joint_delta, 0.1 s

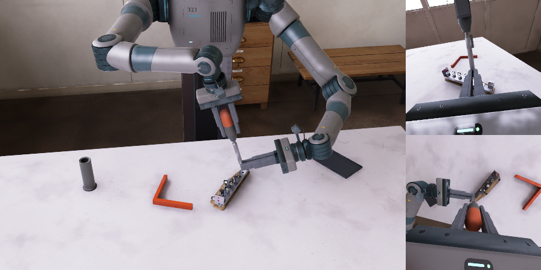R joints 89 14 -83 84 -84 82 69, 632 64 217, -4 27 -96, 2 -96 -28, 35. L joints 41 40 -51 80 -52 61 -85, 631 112 75, 2 -96 -27, -100 -2 0, 4. Torso joints 676. Base. Camera 1829 -33 1032, -82 1 -57, 1 100 -1

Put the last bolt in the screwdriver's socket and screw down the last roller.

R500499500499500501499491 L500500500500501500499496 B500500500
